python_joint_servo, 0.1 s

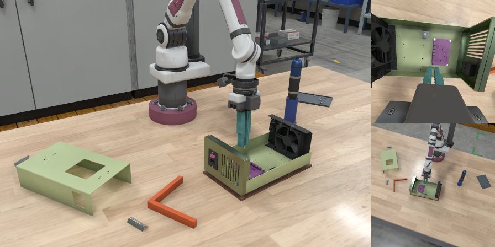R joints -4 31 115 -16 32 -3, 393 11 77, 12 -5 -99, 9 -99 6, 6. Camera 1120 -579 583, -78 44 -44, 49 87 0
arm.servo_j([-0.066, 0.541, 2.000, -0.277, 0.555, -0.056])
arm.gripper.move(0.006)

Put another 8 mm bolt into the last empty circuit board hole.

arm.servo_j([-0.064, 0.599, 2.007, -0.292, 0.470, -0.006])
arm.gripper.move(0.000)
